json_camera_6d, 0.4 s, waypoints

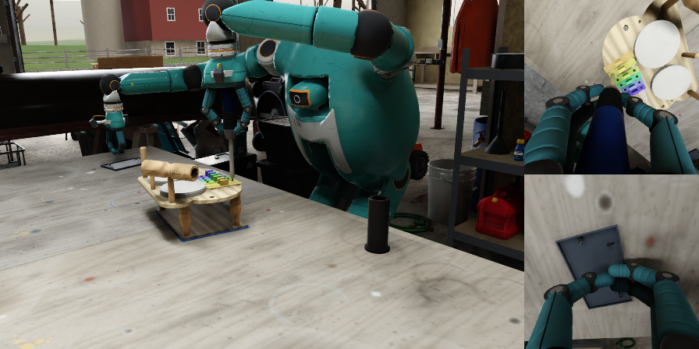R -492 -69 1614, 2 96 26, -60 -20 77, 0, tips 0 -5 128, 12 4 129, -12 5 130. L -70 -103 1021, 7 96 29, -99 3 15, 17, tips 0 18 145, 12 -18 146, -12 -15 147. Base. Camera 383, -3 -96 -26
{"right": {"position": [-0.492, -0.069, 1.614], "rotation": [-0.796, 0.178, -0.579, -0.605, -0.196, 0.772], "gripper": 0.000, "thumb": [0.000, -0.005, 0.128], "index": [0.012, 0.004, 0.129], "middle": [-0.012, 0.005, 0.130]}, "left": {"position": [-0.070, -0.103, 1.021], "rotation": [-0.136, 0.294, -0.946, -0.988, 0.026, 0.150], "gripper": 0.017, "thumb": [0.000, 0.018, 0.145], "index": [0.012, -0.018, 0.146], "middle": [-0.012, -0.015, 0.147]}, "base": [0.000, 0.000, 0.000]}

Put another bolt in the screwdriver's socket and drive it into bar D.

{"right": {"position": [-0.492, -0.069, 1.614], "rotation": [-0.796, 0.178, -0.578, -0.605, -0.196, 0.772], "gripper": 0.000, "thumb": [0.000, -0.005, 0.127], "index": [0.012, 0.005, 0.129], "middle": [-0.012, 0.004, 0.130]}, "left": {"position": [-0.069, -0.101, 1.023], "rotation": [-0.136, 0.294, -0.946, -0.988, 0.026, 0.151], "gripper": 0.002, "thumb": [0.000, -0.008, 0.131], "index": [0.012, 0.009, 0.133], "middle": [-0.012, 0.000, 0.141]}, "base": [0.000, 0.000, 0.000]}
